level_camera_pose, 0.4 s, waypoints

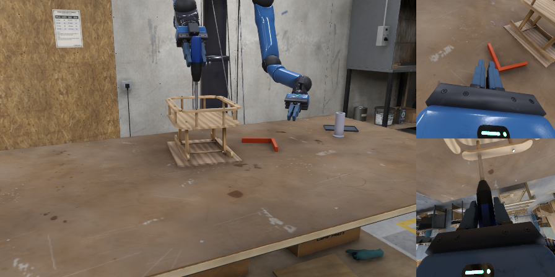R -38 61 1143, 18 78 -60, 96 1 29, 36. L 345 299 1436, -38 51 -77, -90 0 44, 10. Base. Camera 406, 0 26 96, 100 0 0
R491515536518578440596501529036 L586575609462551423410500544010 B500500500

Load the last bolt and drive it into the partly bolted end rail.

R491516536518578440595500530000 L586575609463551423410500543010 B500500499
